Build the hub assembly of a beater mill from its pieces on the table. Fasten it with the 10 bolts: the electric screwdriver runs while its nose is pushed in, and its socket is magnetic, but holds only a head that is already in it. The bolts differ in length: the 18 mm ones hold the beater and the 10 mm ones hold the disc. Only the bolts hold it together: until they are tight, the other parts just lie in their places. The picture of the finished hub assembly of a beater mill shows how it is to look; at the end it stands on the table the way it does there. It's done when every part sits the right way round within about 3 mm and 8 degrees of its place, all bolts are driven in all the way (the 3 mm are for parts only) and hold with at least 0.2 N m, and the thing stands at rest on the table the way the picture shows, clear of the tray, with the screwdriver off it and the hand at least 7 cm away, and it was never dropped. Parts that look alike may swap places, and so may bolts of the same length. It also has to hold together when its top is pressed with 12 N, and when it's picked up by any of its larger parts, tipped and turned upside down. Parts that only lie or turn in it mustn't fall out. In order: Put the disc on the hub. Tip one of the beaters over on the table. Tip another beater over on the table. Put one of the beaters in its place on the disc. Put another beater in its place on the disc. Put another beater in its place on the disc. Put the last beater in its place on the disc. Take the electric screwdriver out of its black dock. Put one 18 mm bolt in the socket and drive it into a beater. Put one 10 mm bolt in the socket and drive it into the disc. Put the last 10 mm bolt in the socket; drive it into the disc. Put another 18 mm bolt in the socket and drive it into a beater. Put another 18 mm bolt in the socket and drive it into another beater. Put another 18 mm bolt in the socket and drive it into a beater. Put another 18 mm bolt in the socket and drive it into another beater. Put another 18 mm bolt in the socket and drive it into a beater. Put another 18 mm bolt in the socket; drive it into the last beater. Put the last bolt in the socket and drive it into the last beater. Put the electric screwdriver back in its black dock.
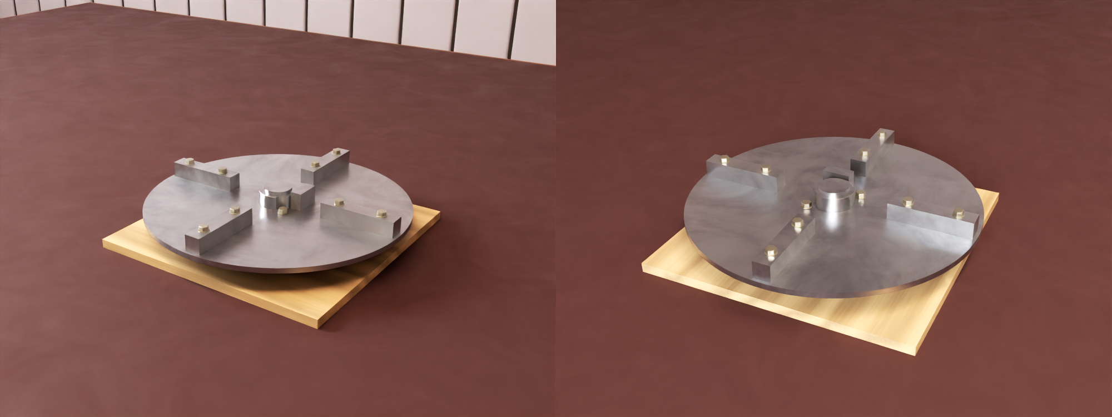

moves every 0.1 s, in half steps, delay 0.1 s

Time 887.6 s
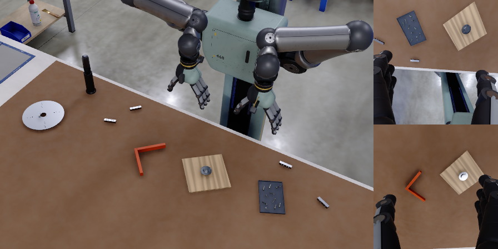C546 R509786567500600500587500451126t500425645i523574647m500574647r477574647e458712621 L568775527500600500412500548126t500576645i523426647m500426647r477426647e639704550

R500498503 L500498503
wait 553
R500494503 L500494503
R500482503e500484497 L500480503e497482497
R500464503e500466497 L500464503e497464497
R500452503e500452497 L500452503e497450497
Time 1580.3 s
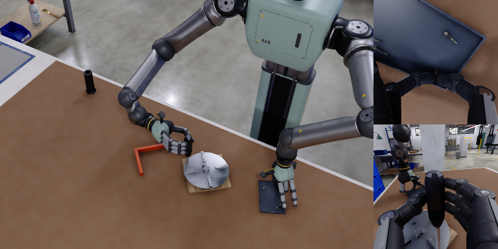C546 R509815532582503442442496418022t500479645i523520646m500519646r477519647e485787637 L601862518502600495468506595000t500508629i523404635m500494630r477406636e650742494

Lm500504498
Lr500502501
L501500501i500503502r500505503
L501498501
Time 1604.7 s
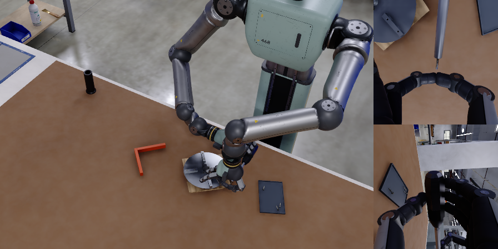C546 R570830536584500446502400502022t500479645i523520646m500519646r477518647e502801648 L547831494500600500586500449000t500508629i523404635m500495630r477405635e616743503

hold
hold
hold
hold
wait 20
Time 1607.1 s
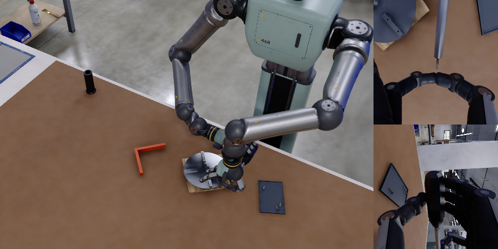C546 R570830536584500446502400502022t500479645i523520646m500519646r477518647e502801648 L547831494500600500586500449000t500508629i523404635m500495630r477405635e616743503

hold
hold
hold
hold
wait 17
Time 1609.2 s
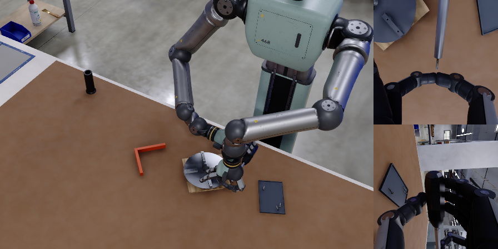C546 R570830536584500446502400502022t500479645i523520646m500519646r477518647e502801648 L547831494500600500586500449000t500508629i523404635m500495630r477405635e616743503

hold
hold
hold
hold
hold
hold
hold
hold
Ri500484494m500486495
hold
Rr500487496
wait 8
Li500497498
R500492503503500497500 L506492497t500501500i500496497m500499500r500498499
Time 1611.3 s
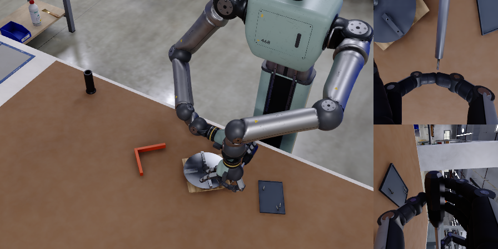C546 R570830536584500446502400502022t500479645i523520646m500519646r477519647e502801648 L547831494500600500586500449000t500508629i523404635m500495630r477405635e616743503

R497484503510500493500 L510486493t500504500m500495500r500495496e501484496
R490472507518502487500r500486495 L519478483t500508500i500495496m500492500r500493495e511466488
R483460512529502481500 L533470471m500492500r500494495e524454484
R478450512538502475500e492490520 L553468462e541450478
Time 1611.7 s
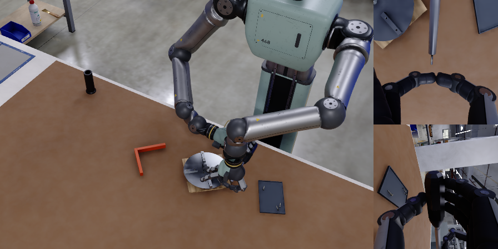C546 R568826537584500445494401491022t500479645i523520646m500519646r477519647e502800651 L549828491500600499586500449004t500512629i523400631m500490630r477400631e620737500

R472440506542502471500 L568472457e553448476
R469446501545502468500e492500512 L575488456501502499500e556456479
R462446491545502468500 L570496456500506500500e548458485
R457458490546502469500e489506495 L562508470500518500500t500502500m500498500
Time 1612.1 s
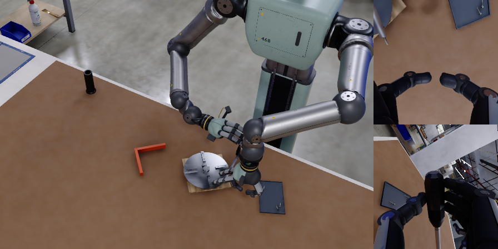C546 R562815538583500444476410464022t500479645i523520646m500519646r477519647e500798654 L561823483500600499586500449011t500515629i523398629m500486630r477398629e629728497

R452454487543502469500 L549502483500532500500e538480492
R453466486543502469500e485506483 L537510505501548499500
R446460479543502469500 L520504514500564500500
R441472474546502469500 L516512527501572501500
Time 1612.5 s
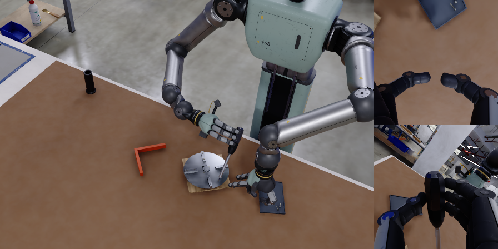C546 R550806534582501443455439435022t500479645i523520646m500519646r477518647e497797651 L572825480500600500567500426015t500517628i523398629m500484630r477398629e638723495

R443484473546502469500 L515514531501574501500
R441490469543502469500 L513512529500574500500
R443498467540502472500 L512510528500574500500
R451504473535502475500 L513510529500576500500
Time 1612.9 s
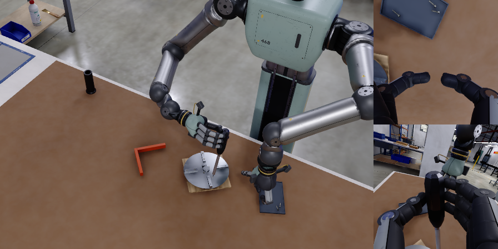C546 R539804528582502442445471422022t500479645i523520646m500519646r477519647e495796645 L575828485500600500524500403015t500517628i523398629m500484630r477398629e640722495

R467510482525502482500 L512512528501574501500e496488502
R483510492515500490500t500527488 L513510529501574501500
R493506499507500496500 L512508531500576500500
R500504500503500500500 L513510532501576499500
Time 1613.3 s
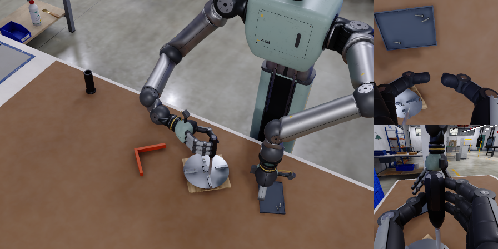C546 R531806524582503442442495418022t500479645i523520646m500519646r477519647e493794639 L577831491500600501469501405015t500517628i523398629m500484630r477398629e640719495

R501500501 L511508532501576499500
L512508531500576500500
L513508532500576500500
L516510532500574500500e500504500
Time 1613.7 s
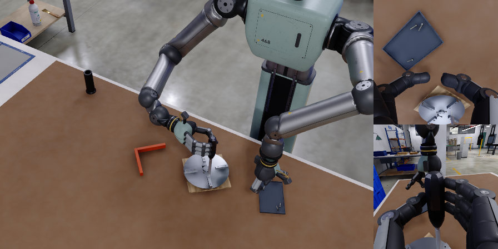C546 R530806524582503442442496418022t500479645i523520646m500519646r477519647e492794638 L579833498501600501422501437015t500517628i523398629m500484630r477398629e638717495

L516510529500576500500
L516510529501576499500e501512499
L512510528501574499500e500516497
L512512528500574500500e504528496
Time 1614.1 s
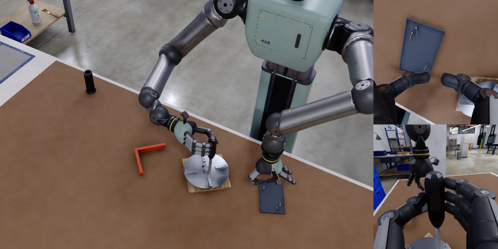C546 R530806524582503442442496418022t500479645i523520646m500519646r477519647e492795638 L581835504502600500401502489015t500517628i523398629m500484630r477398629e638717495

Ri500485495e501502496 L512512528500576500500
L513512529500576500500e501520499
L511510529500576500500e501520499
L511512527500570500500
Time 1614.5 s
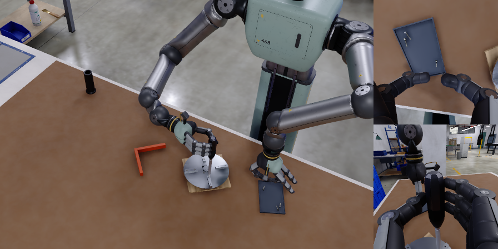C546 R530807524582504442442496418022t500479645i523520646m500519646r477519647e493795638 L584838510502600499410503544015t500517628i523398629m500484630r477398629e639722495

L512516525500564500500e494514500
L509524520500550500500e501530499
Re500504497 L509534517500536500500
L507544510500520500500e493538502
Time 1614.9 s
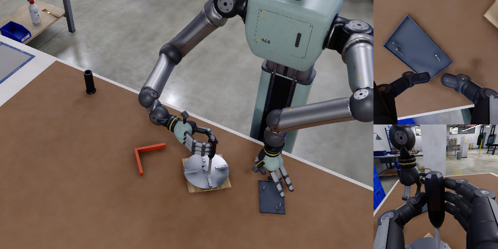C546 R530807524581504442442496418022t500479645i523520646m500519646r477519647e493796638 L586844516502600498443503582015t500517628i523398629m500484630r477398629e639728495

R503494500500500500500e500494494 L501544501499508501500
L504550501
L501540499
L504536504
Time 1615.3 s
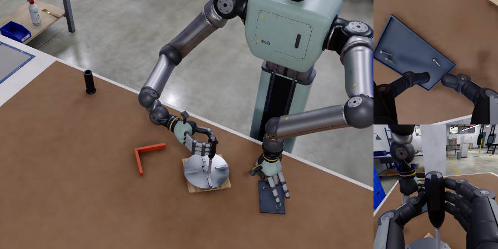C546 R530806523581504442442496418022t500479645i523520646m500519646r477519647e493795638 L586854516502600498448503586015t500517628i523398629m500484630r477398629e636734495

R501496501 L501518501
L501508501
hold
hold
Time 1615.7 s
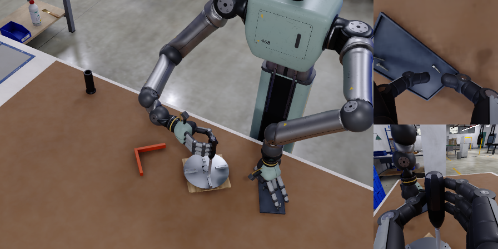C546 R530806523582504442442496418022t500479645i523520646m500519646r477519647e493795638 L586858516502600498448503586015t500517628i523398629m500484630r477398629e636736495

hold
hold
hold
hold
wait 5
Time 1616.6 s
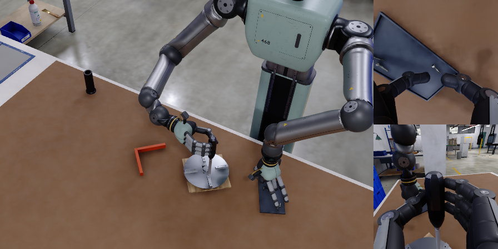C546 R530806523582504442442496418022t500479645i523520646m500519646r477519647e493795638 L586858516501600498448503585015t500517628i523398629m500484630r477398629e636736495

hold
hold
hold
hold
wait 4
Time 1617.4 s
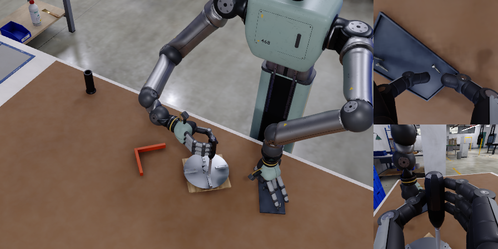C546 R530806523582504442442496418022t500479645i523520646m500519646r477519647e493795638 L586858516502600498448503585015t500517628i523398629m500484630r477398629e636736495

hold
hold
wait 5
R503502506
R503506508
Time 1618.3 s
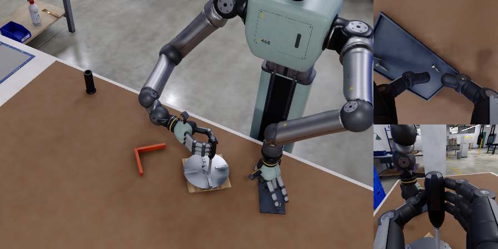C546 R530806523582504442442496418022t500479645i523520646m500519646r477519647e493795638 L586858516502600498448503585015t500517628i523398629m500484630r477398629e636736495

R503508506
R503506503
R503506500 L503498500
R503508500
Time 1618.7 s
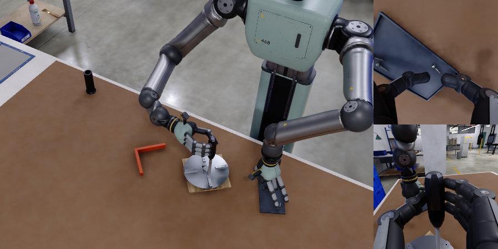C546 R530809524582504442442496418022t500479645i523520646m500519646r477519647e493795639 L586858516502600498448503585015t500517628i523398629m500484630r477398629e636736495

R501508501
R501508501
R503508503
R503506503
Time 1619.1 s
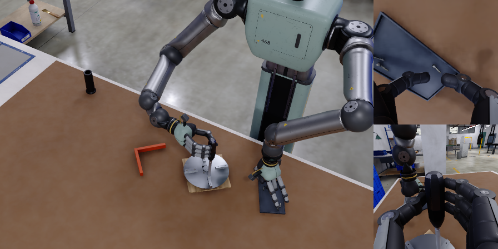C546 R530811524581504442442496418022t500479645i523520646m500519646r477519647e493795638 L586858516502600498448503585015t500517628i523398629m500484630r477398629e636736495

R501508501
R503508500
R503506500
R503508503
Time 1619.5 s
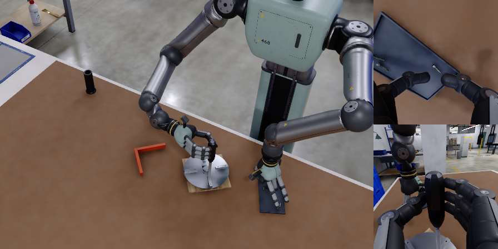C546 R531813524582503442442496418022t500479645i523520646m500519646r477519647e493795638 L586857516501600498448503585015t500517628i523398629m500484630r477398629e636736495

R503510503
hold
hold
hold
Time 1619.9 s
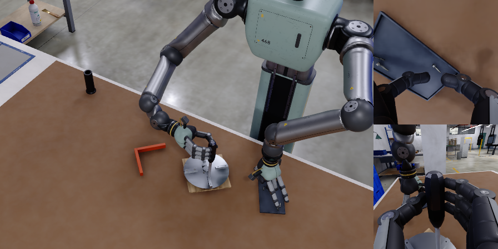C546 R531813524582503442442496418022t500479645i523520646m500519646r477519647e493795638 L586857516501600498448503585015t500517628i523398629m500484630r477398629e636736495

hold
R500508503
hold
R503506503
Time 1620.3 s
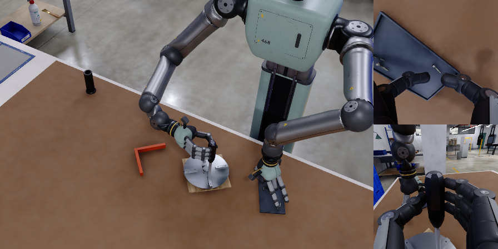C546 R530814524582503442442496418022t500479645i523520646m500519646r477519647e493795638 L586858516501600498448503585015t500517628i523398629m500484630r477398629e636736495

R503506503
hold
R503508503
hold
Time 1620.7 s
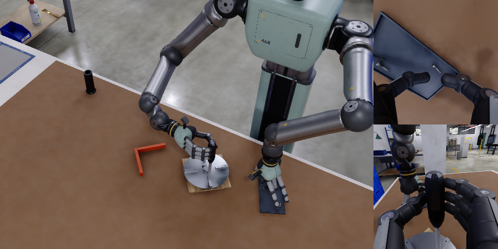C546 R530814524582503442442496418022t500479645i523520646m500519646r477519647e493795638 L586858516501600498448503585015t500517628i523398629m500484630r477398629e636736495

hold
hold
R503508503
hold
